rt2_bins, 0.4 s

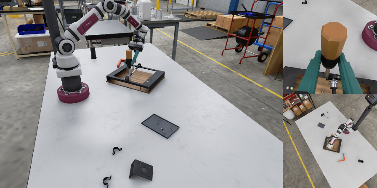R 329 -5 165, -55 -60 -58, -74 67 0, 30. Camera 53 -998 575, 29 81 -52, 94 -33 1

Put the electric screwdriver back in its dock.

0 126 127 127 128 128 128 255
